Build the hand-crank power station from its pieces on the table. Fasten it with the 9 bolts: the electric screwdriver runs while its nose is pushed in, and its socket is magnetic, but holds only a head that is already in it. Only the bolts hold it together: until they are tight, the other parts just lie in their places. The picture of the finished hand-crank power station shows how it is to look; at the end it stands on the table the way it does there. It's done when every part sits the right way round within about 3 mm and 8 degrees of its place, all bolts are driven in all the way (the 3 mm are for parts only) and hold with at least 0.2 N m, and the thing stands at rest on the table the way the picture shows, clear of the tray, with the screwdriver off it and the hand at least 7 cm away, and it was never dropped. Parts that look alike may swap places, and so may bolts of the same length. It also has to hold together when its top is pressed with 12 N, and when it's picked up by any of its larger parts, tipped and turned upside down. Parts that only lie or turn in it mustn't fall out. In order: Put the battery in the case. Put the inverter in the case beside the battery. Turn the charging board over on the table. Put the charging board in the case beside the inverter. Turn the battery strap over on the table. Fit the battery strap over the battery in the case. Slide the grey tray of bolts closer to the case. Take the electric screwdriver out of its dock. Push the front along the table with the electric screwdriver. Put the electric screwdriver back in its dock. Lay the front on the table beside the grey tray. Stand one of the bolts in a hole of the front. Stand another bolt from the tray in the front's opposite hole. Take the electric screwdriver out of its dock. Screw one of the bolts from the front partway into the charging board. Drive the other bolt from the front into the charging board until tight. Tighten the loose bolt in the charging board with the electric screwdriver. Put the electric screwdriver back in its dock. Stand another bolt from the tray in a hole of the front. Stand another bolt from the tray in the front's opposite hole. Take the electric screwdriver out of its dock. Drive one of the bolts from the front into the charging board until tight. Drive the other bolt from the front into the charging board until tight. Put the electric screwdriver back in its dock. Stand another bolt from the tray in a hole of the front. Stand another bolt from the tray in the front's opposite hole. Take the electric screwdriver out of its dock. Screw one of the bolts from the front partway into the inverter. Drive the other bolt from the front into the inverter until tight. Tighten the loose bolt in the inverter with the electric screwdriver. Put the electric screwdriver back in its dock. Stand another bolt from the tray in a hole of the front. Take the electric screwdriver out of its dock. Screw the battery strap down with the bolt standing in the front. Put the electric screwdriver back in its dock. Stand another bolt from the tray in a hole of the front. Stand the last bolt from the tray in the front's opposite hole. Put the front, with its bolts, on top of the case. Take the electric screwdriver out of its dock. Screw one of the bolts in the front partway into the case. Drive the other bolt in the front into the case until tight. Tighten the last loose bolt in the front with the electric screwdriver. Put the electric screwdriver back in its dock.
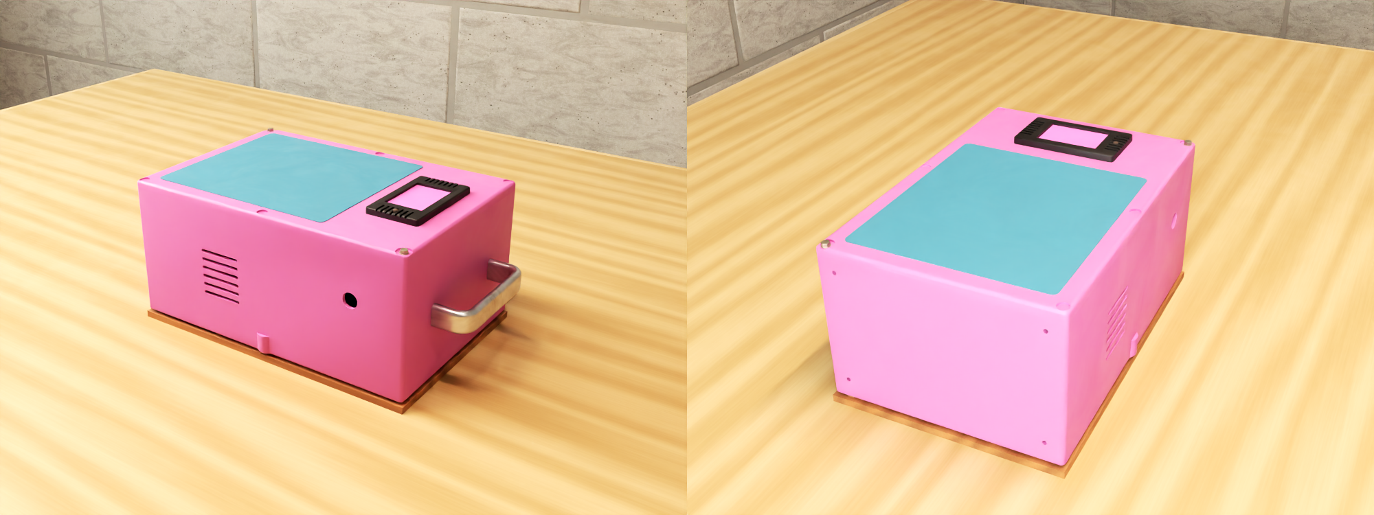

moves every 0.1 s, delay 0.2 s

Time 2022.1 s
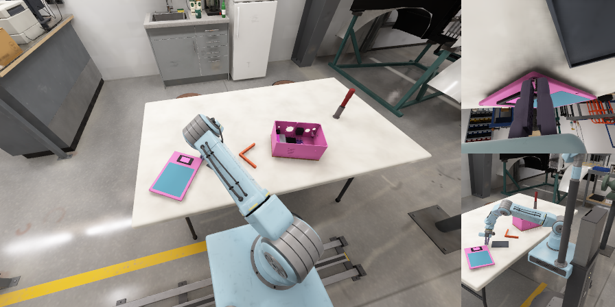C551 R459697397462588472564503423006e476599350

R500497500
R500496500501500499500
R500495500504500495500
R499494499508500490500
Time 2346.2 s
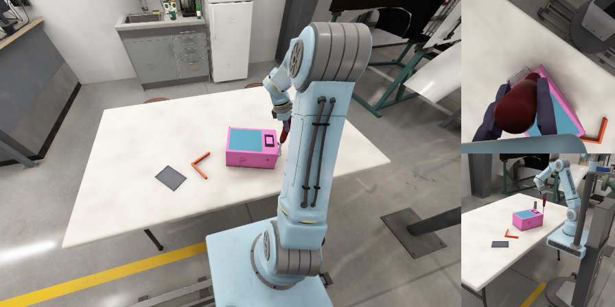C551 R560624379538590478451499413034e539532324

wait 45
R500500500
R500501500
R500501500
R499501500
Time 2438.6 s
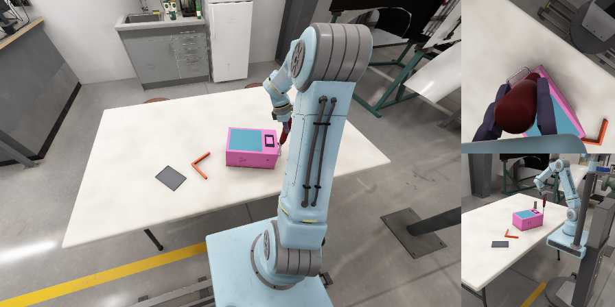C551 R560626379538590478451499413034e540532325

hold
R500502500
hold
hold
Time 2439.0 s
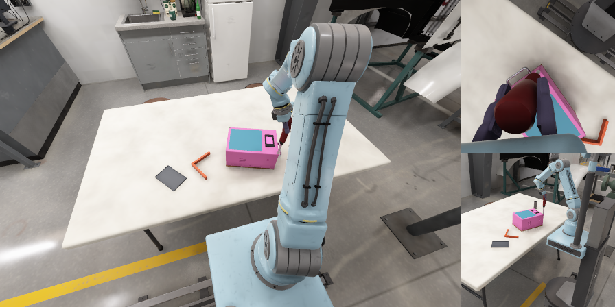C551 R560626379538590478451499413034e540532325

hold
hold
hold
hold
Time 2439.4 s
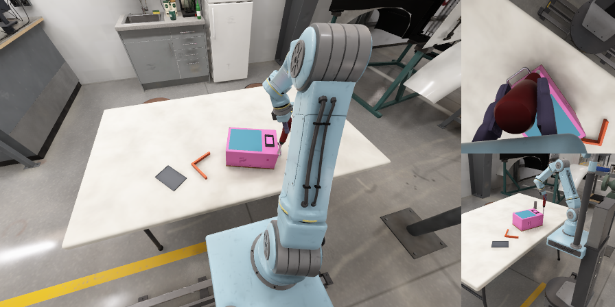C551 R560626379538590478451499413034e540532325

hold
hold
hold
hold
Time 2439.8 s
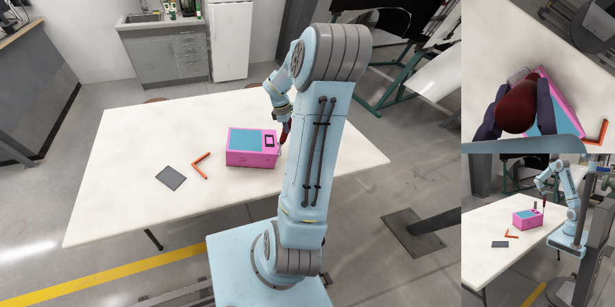C551 R560626379538590478451499413034e540532325

hold
hold
hold
hold
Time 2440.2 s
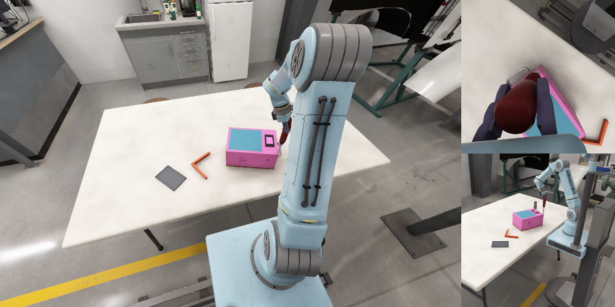C551 R560626379538590478451499413034e540532325

hold
hold
hold
hold
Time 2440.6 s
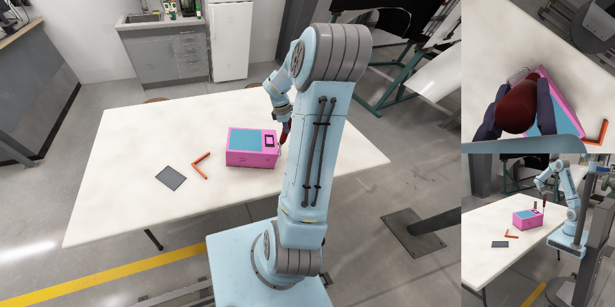C551 R560626379538590478451499413034e540532325

hold
hold
hold
hold
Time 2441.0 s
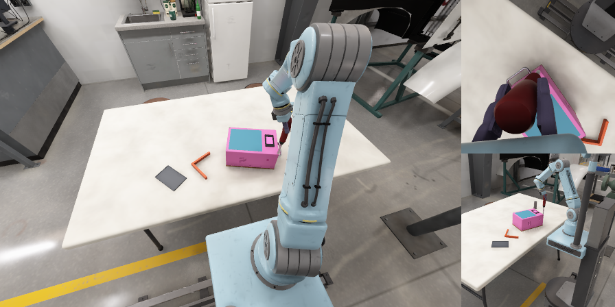C551 R560626379538590478451499413034e540532325

hold
hold
hold
hold
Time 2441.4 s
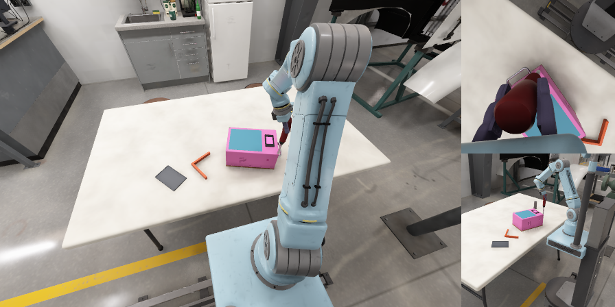C551 R560626379538590478451499413034e540532325

hold
hold
hold
hold
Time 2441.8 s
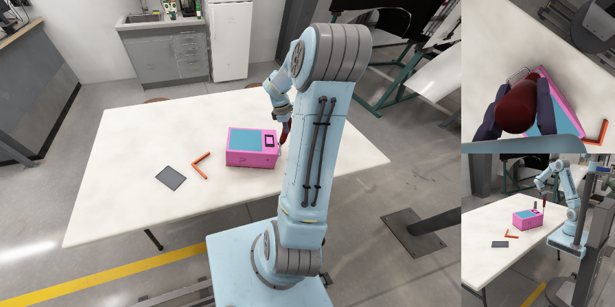C551 R560626379538590478451499413034e540532325

hold
hold
hold
hold
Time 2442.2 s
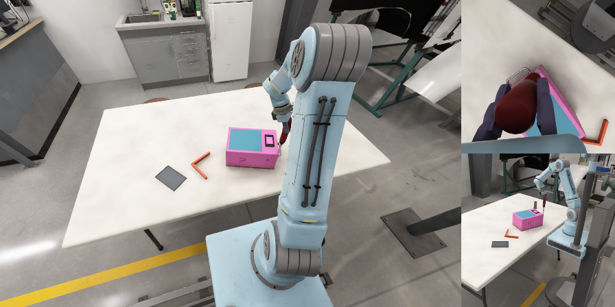C551 R560626379538590478451499413034e540532325

hold
hold
hold
hold
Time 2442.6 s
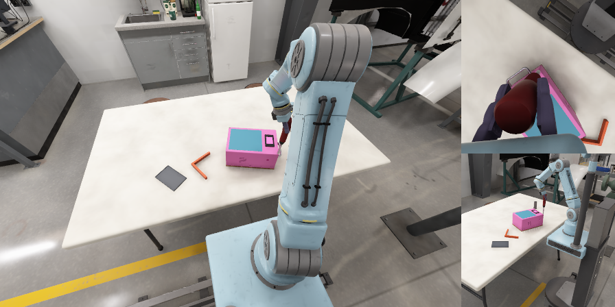C551 R560626379538590478451499413034e540532325

hold
hold
hold
hold
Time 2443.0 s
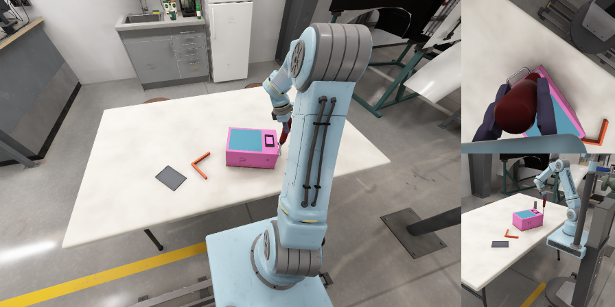C551 R560626379538590478451499413034e540532325

hold
hold
R499503500
R499504500
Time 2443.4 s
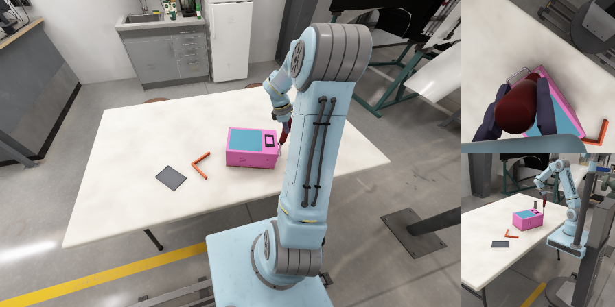C551 R560626379538590478451499413034e540532325

R500504500
R500504500
hold
R500503500
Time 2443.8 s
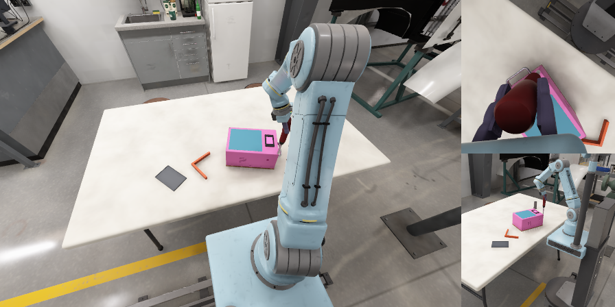C551 R560627379538590478451499413034e540532325

hold
R500504500
hold
hold
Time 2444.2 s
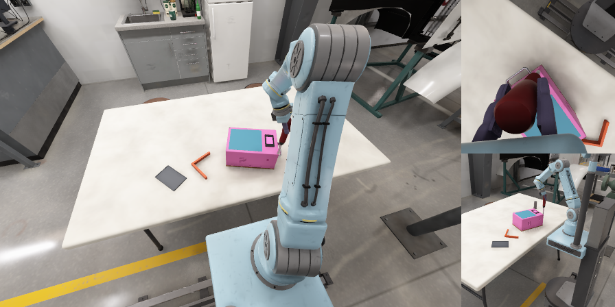C551 R560627379538590478451499413034e540532325

R499503500
hold
R500504500
hold
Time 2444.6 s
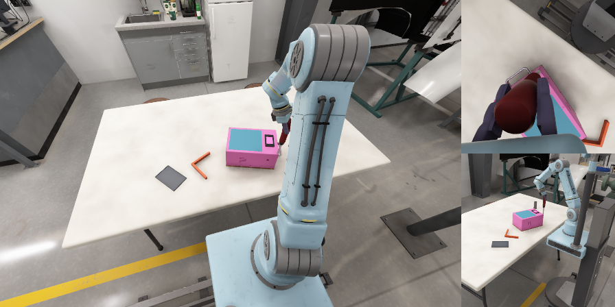C551 R560628379538590478451500413034e540533325

hold
R500504499
hold
hold
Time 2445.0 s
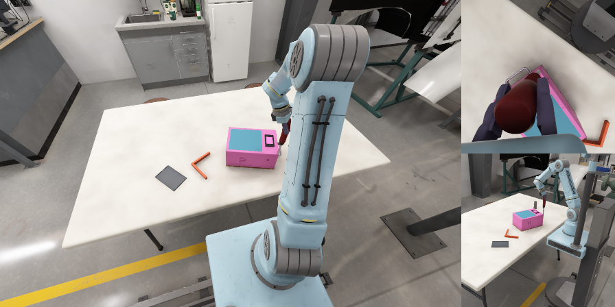C551 R560628379538590478451499413034e540533325

hold
hold
hold
R500504500
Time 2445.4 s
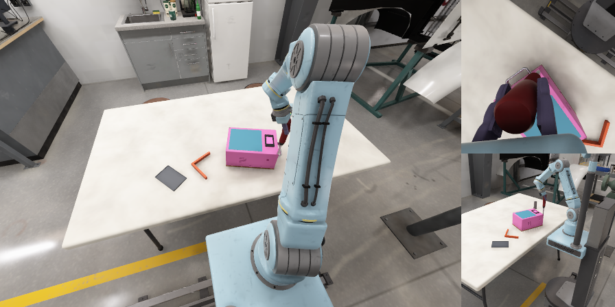C551 R560628379538590479451500413034e540532325

hold
hold
hold
hold
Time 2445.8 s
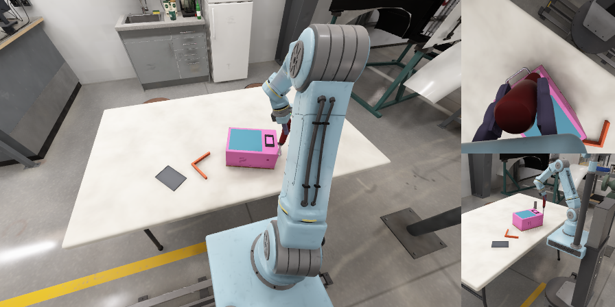C551 R560628379538590478451500413034e540533326

hold
hold
hold
R500504500
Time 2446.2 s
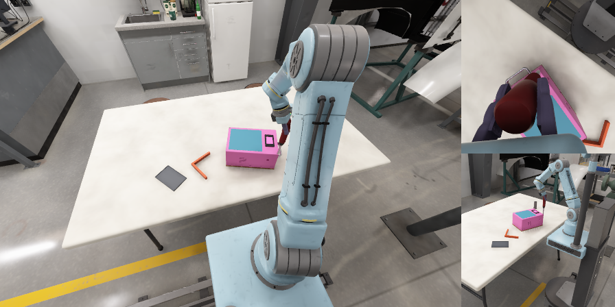C551 R560628379538590478451500413034e540533326

hold
hold
hold
hold
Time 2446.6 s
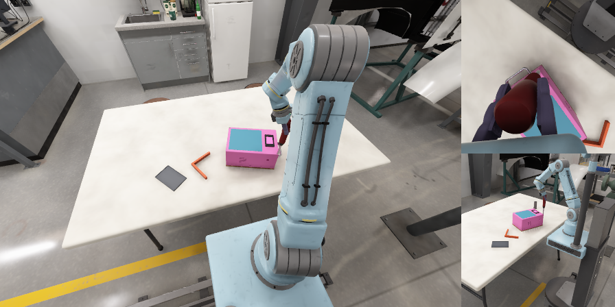C551 R560628379538590478451500413034e540533326

hold
hold
R499504500500501500500
hold
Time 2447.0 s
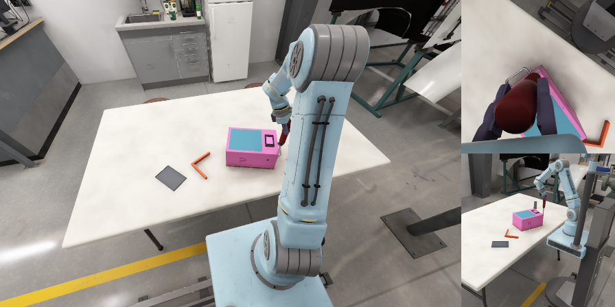C551 R560628379538590479452500412034e540533326

hold
hold
hold
R500504501
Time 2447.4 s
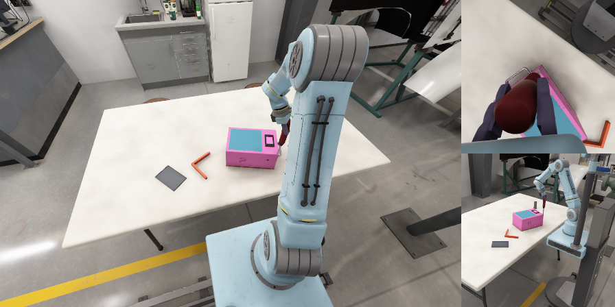C551 R560629379538590478451500413034e540533326

hold
hold
R500504500
hold
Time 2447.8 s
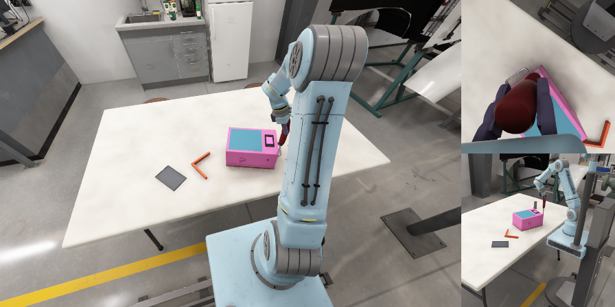C551 R560629379538590478451500413034e540533326

hold
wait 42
R500503500
R500501500
R500499500
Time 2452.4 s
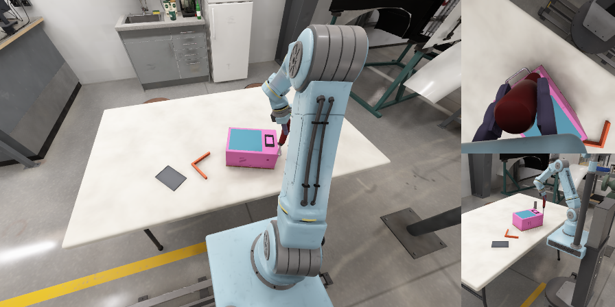C551 R560628379538590478451500413034e540533326

R500498500
R500498500
R500498500
R500497500
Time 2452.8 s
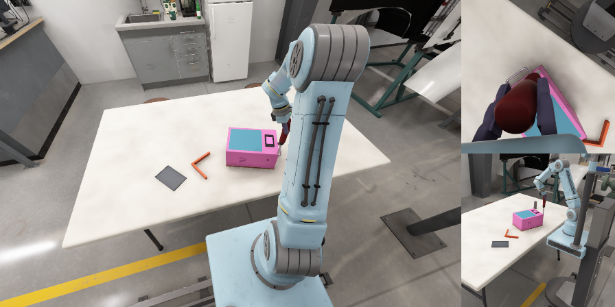C551 R560628379538590478451500413034e540532325

R500496500
R500495500
R500496500
R500496500
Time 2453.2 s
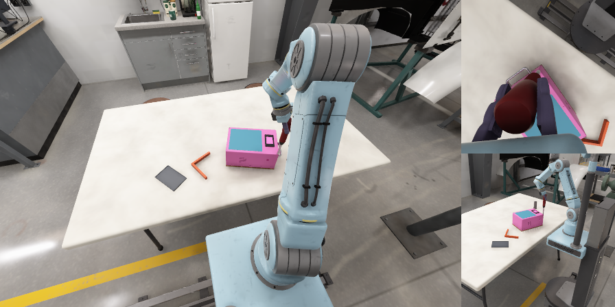C551 R560626379538590478451499413034e540532325

R500495500
R500495500
hold
hold
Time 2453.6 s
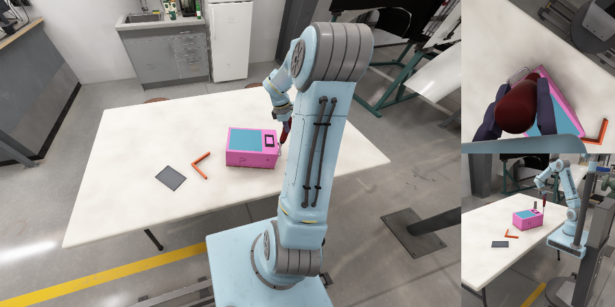C551 R560625379538590478451499413034e540532324

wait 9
R499495501
R499487503500498501500
R498482508500493503500
R497486516500484506500
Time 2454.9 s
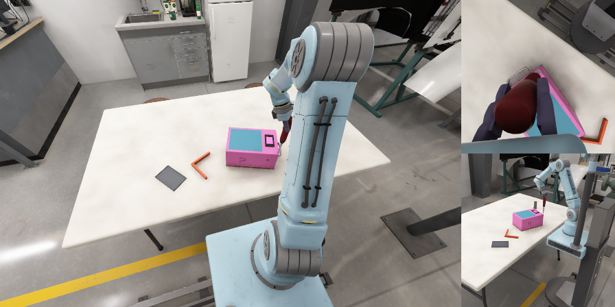C551 R560622379538590478452499412034e540531323

R496492524500476507500
R495497528500471508500
R495499529500469508500
R496500530501468507500
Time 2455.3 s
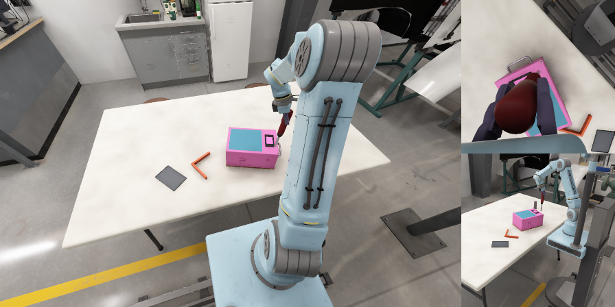C551 R558619387535593488477495403034e542531323

R496500531502467505500
R495499531502467504500
R495500531503467503500
R495500532503467501500
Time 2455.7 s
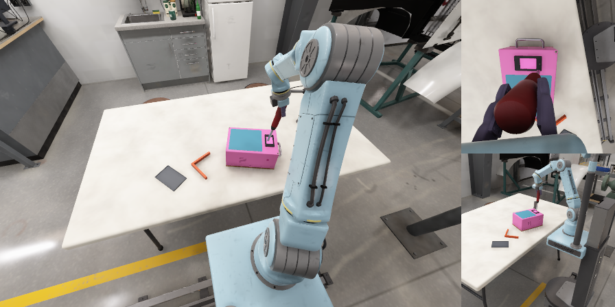C551 R556619402527596505531496405034e546533326

R495500531504467500500
R495500529504468499500
R496500526504471498500
R497499521504478498500
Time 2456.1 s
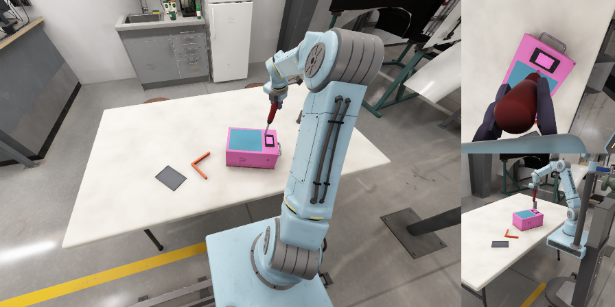C551 R554619414522596520568500427034e551537330

R499499514503485499500
R500499506
R500499502500498500500
R499499500
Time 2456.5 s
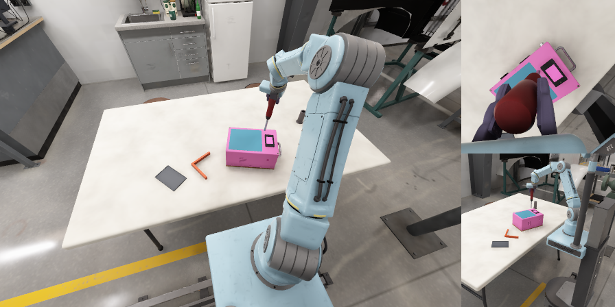C551 R554619421517594530586501450034e554539332

hold
hold
B500497500
B500489500
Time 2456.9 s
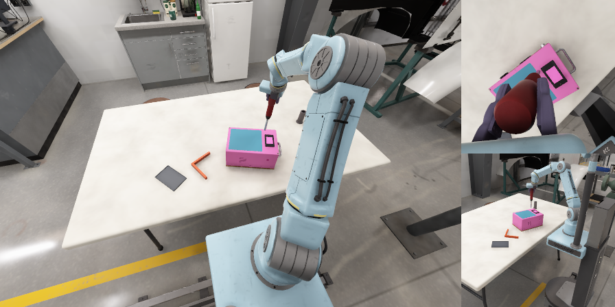C551 R553619422517594530587500450034e554539332

B501478500
B501467500
B500458501
B500450501
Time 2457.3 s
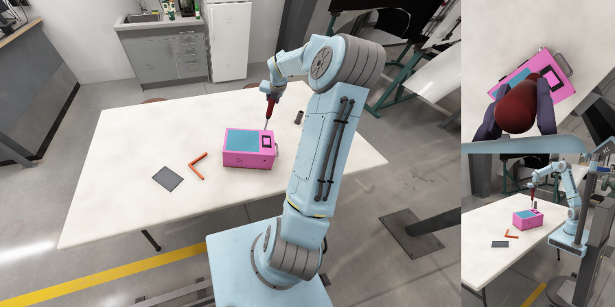C551 R554619421517594530587500450034e554539332

B501443500
B501438500
B501435501
B501435501
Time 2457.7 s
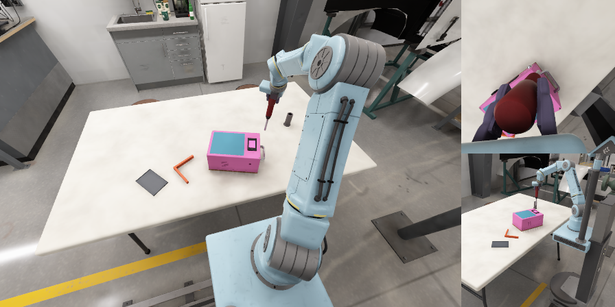C551 R553619421517594530587500450034e554539332

B500436501
B500439500
B501444500
B501450500
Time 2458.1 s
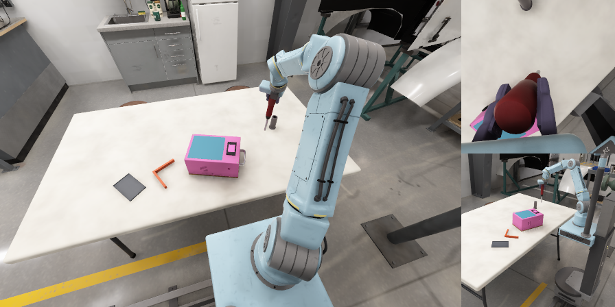C551 R553619422517594530587500450034e550539331

B500459501
B500468501
B500478500
B500489500
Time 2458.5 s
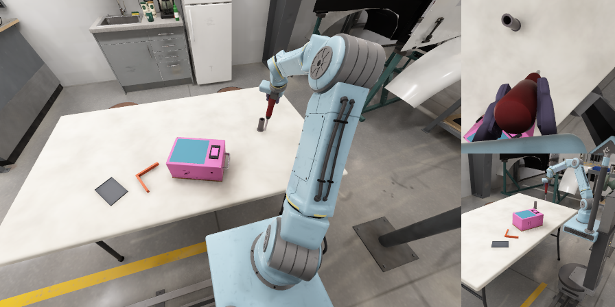C551 R553619422517594530587500450034e553539332

hold
hold
hold
hold
